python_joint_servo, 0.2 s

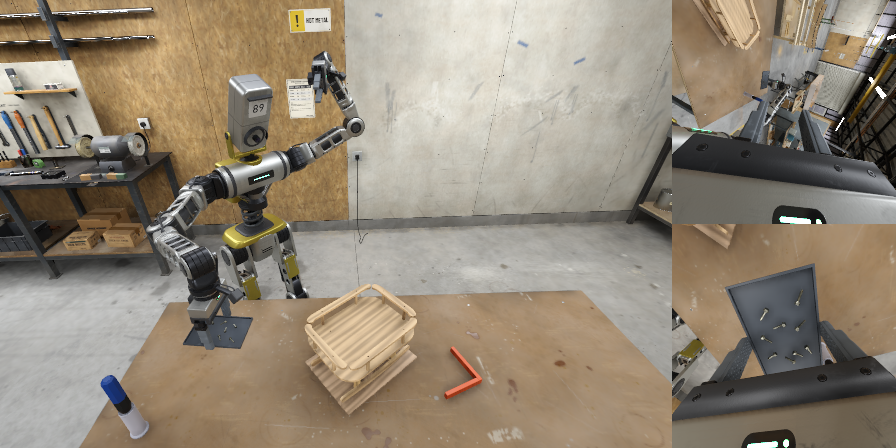R joints 89 46 -74 48 -101 101 140, 553 -442 311, 0 0 -100, 64 -77 0, 96. L joints 126 52 -30 98 -62 104 -61, 249 202 764, 58 -69 -43, 28 -33 90, 44. Torso joints 473. Base. Camera 1189 -606 944, -63 59 -51, 70 72 -4
right.servo_j([1.552, 0.806, -1.283, 0.832, -1.769, 1.768, 2.452])
right.gripper.move(0.096)
left.servo_j([2.204, 0.910, -0.523, 1.713, -1.087, 1.819, -1.072])
left.gripper.move(0.044)
torso.move(0.473)
base.move(0.000, 0.000, 0.000)

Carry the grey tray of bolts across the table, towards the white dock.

right.servo_j([1.490, 0.882, -1.273, 1.027, -1.739, 1.749, 2.457])
right.gripper.move(0.086)
left.servo_j([2.204, 0.913, -0.521, 1.714, -1.084, 1.820, -1.072])
base.move(0.000, 0.000, 0.001)
